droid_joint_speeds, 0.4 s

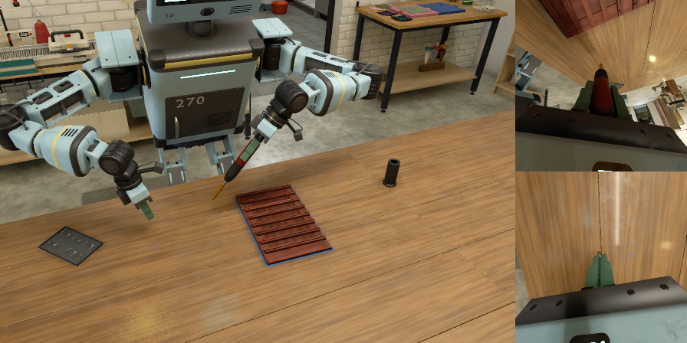R joints 88 69 -78 126 -100 71 -46, 390 -256 822, 1 25 -97, 98 20 7, 2. L joints 110 43 -81 123 -82 60 -49, 402 35 966, -5 -61 -79, 82 -47 31, 30. Torso joints 398. Base. Camera 1350 -306 1604, -76 30 -57, 36 93 1

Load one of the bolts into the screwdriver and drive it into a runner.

[-0.06, -0.56, 0.07, 0.03, -0.22, 0.00, 1.00, 1.00, 0.00, 0.00, 0.00, 0.00, 0.00, 0.00, 0.00, 1.00, 0.000, 0.000, 0.000, 0.000]
